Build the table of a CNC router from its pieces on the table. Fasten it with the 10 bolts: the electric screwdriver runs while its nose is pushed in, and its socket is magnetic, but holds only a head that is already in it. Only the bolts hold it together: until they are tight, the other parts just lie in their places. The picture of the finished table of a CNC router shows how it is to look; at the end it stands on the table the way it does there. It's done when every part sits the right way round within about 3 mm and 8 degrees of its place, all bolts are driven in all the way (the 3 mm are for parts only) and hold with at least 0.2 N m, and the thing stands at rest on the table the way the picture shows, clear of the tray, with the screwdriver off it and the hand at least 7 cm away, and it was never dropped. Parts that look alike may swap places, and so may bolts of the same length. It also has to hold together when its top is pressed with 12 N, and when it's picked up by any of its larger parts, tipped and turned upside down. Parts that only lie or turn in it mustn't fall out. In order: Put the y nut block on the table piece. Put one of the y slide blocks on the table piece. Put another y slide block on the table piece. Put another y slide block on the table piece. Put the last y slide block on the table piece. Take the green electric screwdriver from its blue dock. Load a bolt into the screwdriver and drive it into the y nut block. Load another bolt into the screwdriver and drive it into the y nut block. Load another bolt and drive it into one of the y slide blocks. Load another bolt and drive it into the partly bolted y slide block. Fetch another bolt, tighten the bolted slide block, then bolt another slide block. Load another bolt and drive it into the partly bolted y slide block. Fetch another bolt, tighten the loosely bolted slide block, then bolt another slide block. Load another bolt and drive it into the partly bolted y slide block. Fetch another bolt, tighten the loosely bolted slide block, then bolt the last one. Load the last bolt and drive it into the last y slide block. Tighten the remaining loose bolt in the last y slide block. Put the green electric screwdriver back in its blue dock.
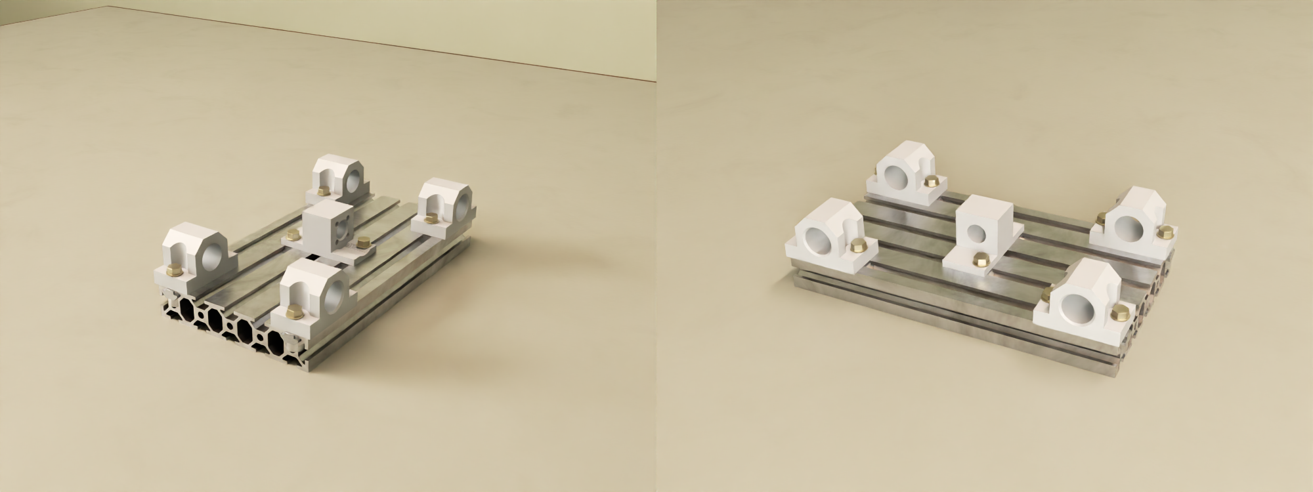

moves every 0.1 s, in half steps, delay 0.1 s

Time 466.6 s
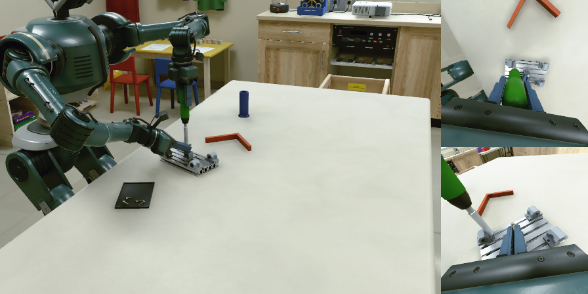C523 R472659612578547542548500412003e407605521 L467624626501600501563500422036e477572701

hold
hold
hold
hold
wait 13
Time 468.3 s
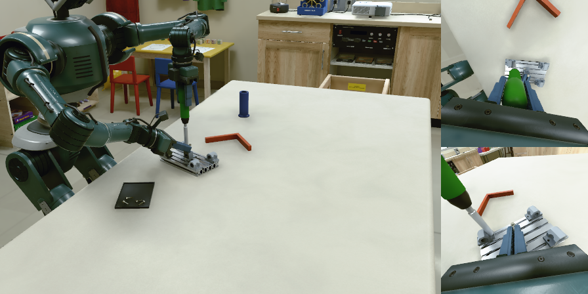C523 R472659612578547542548500412003e407605521 L467624626501600501563500422036e477572701

L500500500
L500494500
L500484500
L500476500
L500474500
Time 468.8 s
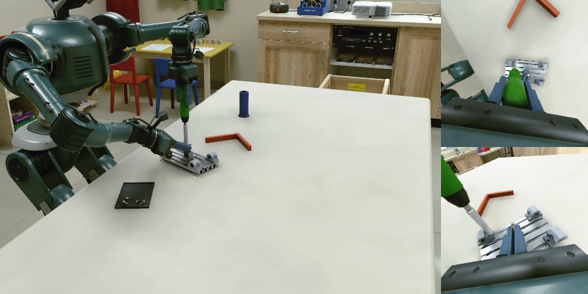C523 R472659612578547542548500412003e407605521 L467622626501600500563500422036e477571701

L501468502
L500460500
R497494500500498503500 L499444493
R497472500501498502500 L500426482e499458477
